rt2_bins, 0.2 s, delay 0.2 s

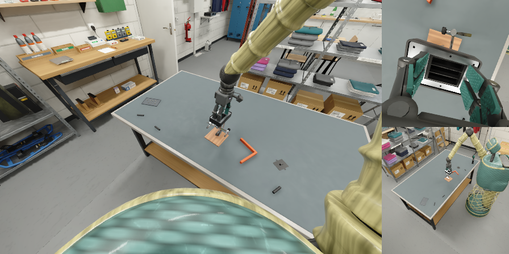R 670 -132 218, 0 0 -100, -78 62 0, 68. Base. Head 3 48. Camera 129 4 697, 67 4 -74, 6 -100 0

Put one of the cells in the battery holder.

0 128 128 129 128 128 128 99 128 128 128 128 128
